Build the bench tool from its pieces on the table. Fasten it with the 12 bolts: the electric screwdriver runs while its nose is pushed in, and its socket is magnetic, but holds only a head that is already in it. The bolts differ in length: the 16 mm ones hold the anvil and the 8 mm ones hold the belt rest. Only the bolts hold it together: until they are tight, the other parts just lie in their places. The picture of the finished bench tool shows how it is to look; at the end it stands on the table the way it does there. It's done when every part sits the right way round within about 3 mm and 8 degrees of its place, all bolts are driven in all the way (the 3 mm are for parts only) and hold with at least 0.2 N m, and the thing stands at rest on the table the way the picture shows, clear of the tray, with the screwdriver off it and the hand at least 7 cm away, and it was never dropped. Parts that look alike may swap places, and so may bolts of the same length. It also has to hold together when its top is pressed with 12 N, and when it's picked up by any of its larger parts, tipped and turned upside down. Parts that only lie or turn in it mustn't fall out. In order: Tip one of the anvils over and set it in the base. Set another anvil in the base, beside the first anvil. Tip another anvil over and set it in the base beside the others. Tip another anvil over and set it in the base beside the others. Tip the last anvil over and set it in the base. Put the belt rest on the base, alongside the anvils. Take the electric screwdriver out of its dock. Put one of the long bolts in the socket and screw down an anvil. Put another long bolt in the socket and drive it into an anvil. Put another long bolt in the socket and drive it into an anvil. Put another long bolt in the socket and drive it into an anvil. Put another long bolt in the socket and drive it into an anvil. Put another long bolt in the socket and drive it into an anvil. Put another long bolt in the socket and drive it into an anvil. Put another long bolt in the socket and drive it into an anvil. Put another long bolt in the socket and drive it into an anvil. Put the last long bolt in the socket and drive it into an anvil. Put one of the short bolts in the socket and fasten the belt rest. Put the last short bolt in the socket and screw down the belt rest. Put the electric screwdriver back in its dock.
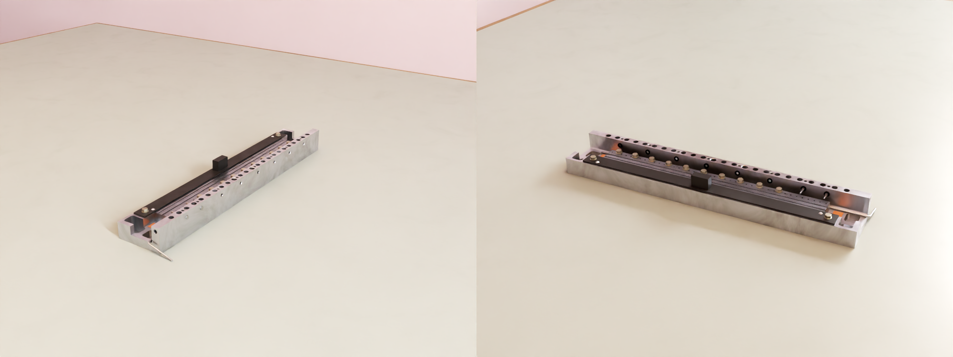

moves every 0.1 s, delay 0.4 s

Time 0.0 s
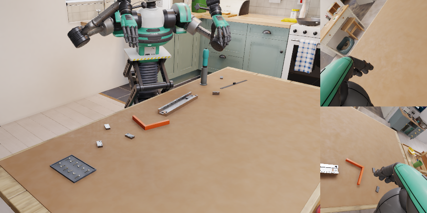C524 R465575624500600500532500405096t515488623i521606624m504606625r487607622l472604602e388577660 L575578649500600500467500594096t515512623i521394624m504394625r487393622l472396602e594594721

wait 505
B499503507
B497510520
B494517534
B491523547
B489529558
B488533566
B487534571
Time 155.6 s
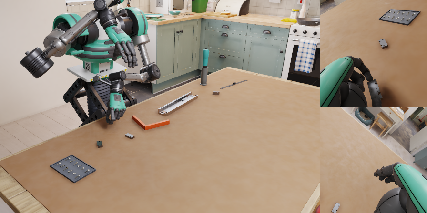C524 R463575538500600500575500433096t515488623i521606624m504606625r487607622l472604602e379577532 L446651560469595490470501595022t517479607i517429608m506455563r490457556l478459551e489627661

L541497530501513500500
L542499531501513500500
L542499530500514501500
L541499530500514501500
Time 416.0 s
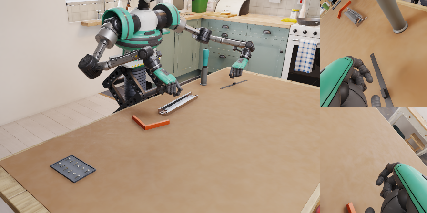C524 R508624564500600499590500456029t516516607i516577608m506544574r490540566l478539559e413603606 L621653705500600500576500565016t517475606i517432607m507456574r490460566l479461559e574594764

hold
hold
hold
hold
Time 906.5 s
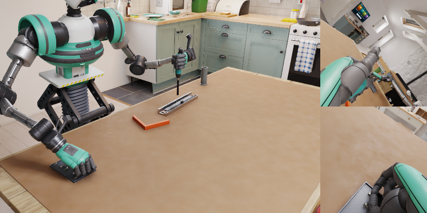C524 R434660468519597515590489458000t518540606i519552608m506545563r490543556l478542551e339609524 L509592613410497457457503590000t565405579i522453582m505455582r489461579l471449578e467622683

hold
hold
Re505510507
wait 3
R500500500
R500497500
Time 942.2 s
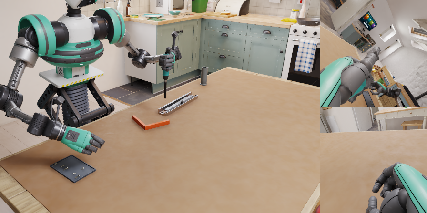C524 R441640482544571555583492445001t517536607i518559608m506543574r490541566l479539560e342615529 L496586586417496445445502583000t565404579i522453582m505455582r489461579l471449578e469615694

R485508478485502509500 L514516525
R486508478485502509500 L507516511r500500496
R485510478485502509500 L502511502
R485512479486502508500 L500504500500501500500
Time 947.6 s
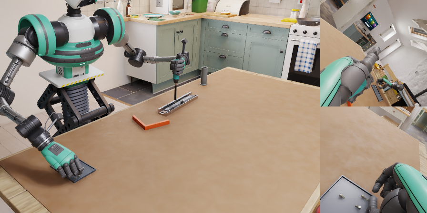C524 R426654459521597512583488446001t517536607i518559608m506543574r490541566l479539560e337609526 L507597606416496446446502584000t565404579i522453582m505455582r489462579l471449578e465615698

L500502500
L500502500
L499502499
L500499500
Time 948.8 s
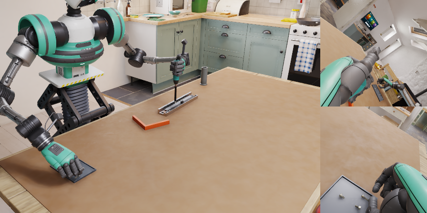C524 R426654459521597512583488446001t517536607i518559608m506543574r490541566l479539560e337609526 L507598606416496446446502584000t565404579i522453582m505455582r489462579l471449578e465615698

hold
hold
hold
hold
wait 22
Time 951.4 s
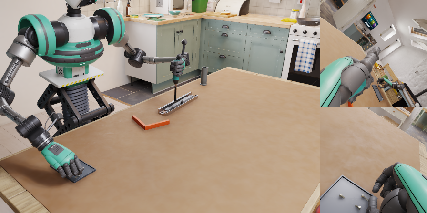C524 R426654459521597512583488446001t517536607i518559608m506543574r490541566l479539560e337609526 L507598606416496446446502584000t565404579i522453582m505455582r489462579l471449578e465615698

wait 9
L499499500
hold
L499499499
L498499499
hold
L499500500
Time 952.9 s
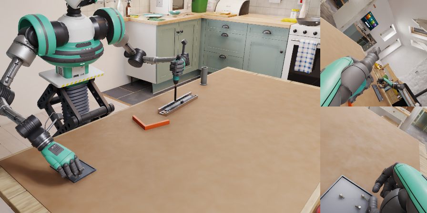C524 R426654459521597512583488446001t517536607i518559608m506543574r490541566l479539560e337609526 L507598606416496446446502584000t565404579i522453582m505455582r489462579l471449578e464615698

L499501500
L500502500
L500499500
hold
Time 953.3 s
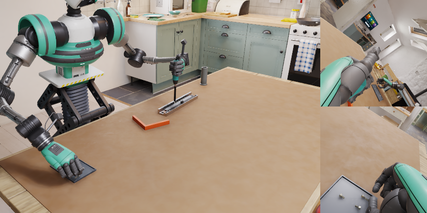C524 R426654459521597512583488446001t517536607i518559608m506543574r490541566l479539560e337609526 L506598606416496446446502584000t565404579i522453582m505455582r489462579l471449578e464615698

hold
hold
hold
hold
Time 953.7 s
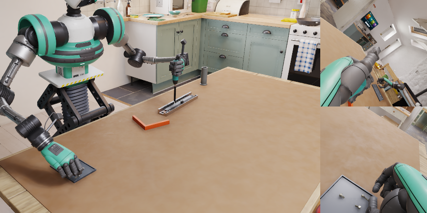C524 R426654459521597512583488446001t517536607i518559608m506543574r490541566l479539560e337609526 L506599606416496446446502584000t565404579i522453582m505455582r489462579l471449578e464615698

hold
hold
hold
hold
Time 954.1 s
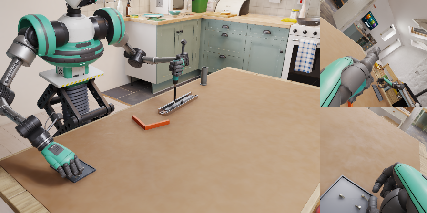C524 R426654459521597512583488446001t517536607i518559608m506543574r490541566l479539560e337609526 L506598606416496446446502584000t565404579i522453582m505455582r489462579l471449578e464615698

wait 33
L500499501
hold
hold
L501499500
L501499501
L501499501
hold
L499500500
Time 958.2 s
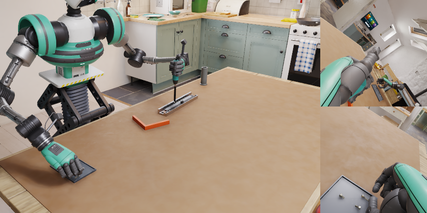C524 R426654459521597512583488446001t517536607i518559608m506543574r490541566l479539560e337609526 L507598606416496446446502584000t565404579i522453582m505455582r489462579l471449578e464615698

L498501500
L499502500
L500503501
L499504501
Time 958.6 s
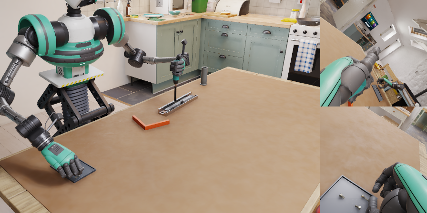C524 R426654459521597512583488446001t517536607i518559608m506543574r490541566l479539560e337609526 L507599606416496446446502584000t565404579i522453582m505455582r489462579l471449578e464615698

L499504500
L499503500
hold
L500499500
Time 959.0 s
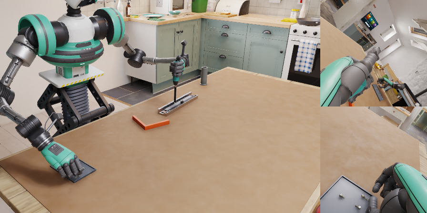C524 R426654459521597512583488446001t517536607i518559608m506543574r490541566l479539560e337609526 L507601606416496446446502584000t565404579i522453582m505455582r489462579l471449578e464616697

hold
L500499500
hold
hold
hold
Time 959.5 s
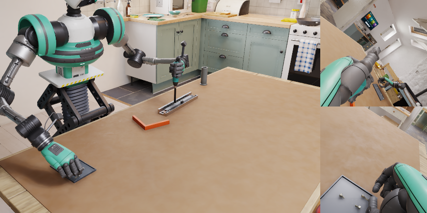C524 R426654459521597512583488446001t517536607i518559608m506543574r490541566l479539560e337609526 L507601606416496446446502584000t565404579i522453582m505455582r489462579l471449578e464616697

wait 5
L500501500
L500503500
L499505500
hold
hold
L501503500
L501504500
hold
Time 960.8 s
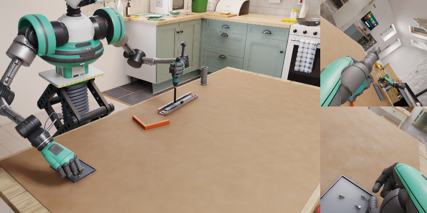C524 R425654459521597512583488446001t517536607i518559608m506543574r490541566l479539560e337609526 L506602606416497446446502584000t565404579i522453582m505455582r489462579l471449578e463616697

hold
L501504501
hold
hold
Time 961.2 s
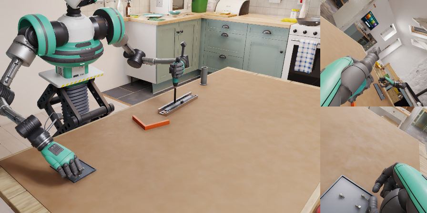C524 R425654459521597512583488446001t517536607i518559608m506543574r490541566l479539560e337609526 L506602606416497446446502584000t565404579i522453582m505455582r489462579l471449578e464616697

L500504500
hold
L501504500
hold
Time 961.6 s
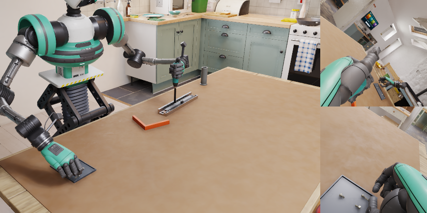C524 R425654459521597512583488446001t517536607i518559608m506543574r490541566l479539560e337609526 L506602606416497446446502584000t565404579i522453582m505455582r489462579l471449578e463616697

L501504500
hold
hold
L501504500
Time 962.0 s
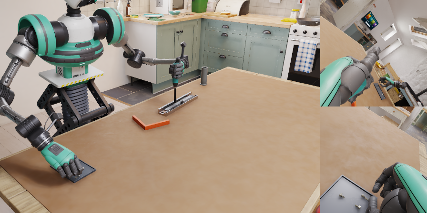C524 R425654459521597512583488446001t517536607i518559608m506543574r490541566l479539560e337609526 L506603606416497446446502584000t565404579i522453582m505455582r489462579l471449578e463616697

hold
hold
L501504501
hold
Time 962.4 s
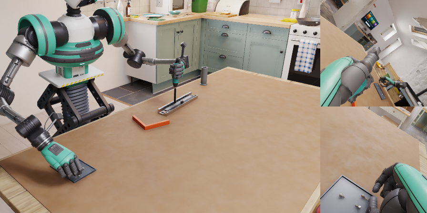C524 R425654459521597512583488446001t517536607i518559608m506543574r490541566l479539560e337609526 L506603606416497446446502584000t565404579i522453582m505455582r489462579l471449578e463616697

L501504500
hold
L501505500
hold
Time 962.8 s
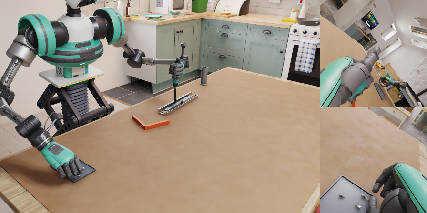C524 R425654459521597512583488446001t517536607i518559608m506543574r490541566l479539560e337609526 L506603606416497446446502584000t565404579i522453582m505455582r489462579l471449578e463616697

hold
hold
hold
hold
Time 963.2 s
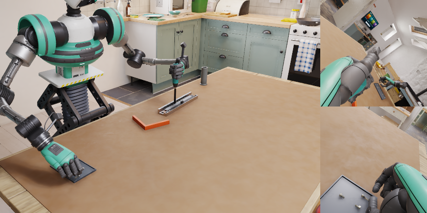C524 R425654459521597512583488446001t517536607i518559608m506543574r490541566l479539560e337609526 L506603606416497446446502584000t565404579i522453582m505455582r489462579l471449578e463616697

hold
hold
L500505500
hold
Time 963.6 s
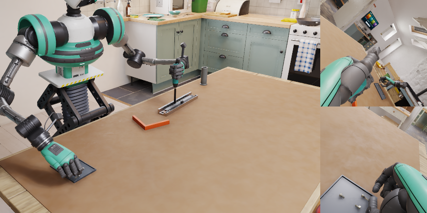C524 R425654459521597512583488446001t517536607i518559608m506543574r490541566l479539560e337609526 L506603606416497446446502584000t565404579i522453582m505455582r489462579l471449578e463616697

L501504500
hold
hold
hold
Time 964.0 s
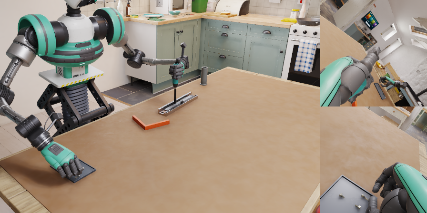C524 R425654459521597512583488446001t517536607i518559608m506543574r490541566l479539560e337609526 L506604606416497446446502584000t565405579i522453582m505455582r489462579l471449578e463616697

L501505501
hold
L501504500
hold
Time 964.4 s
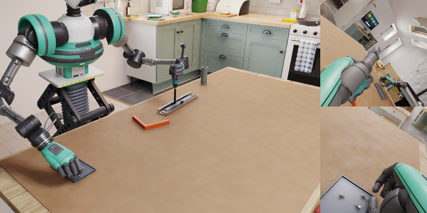C524 R425654459521597512583488446001t517536607i518559608m506543574r490541566l479539560e337609526 L506604606416497446446502584000t565405579i522453582m505455582r489462579l471449578e463616697

L500504500m500501496
hold
Li500501497
hold
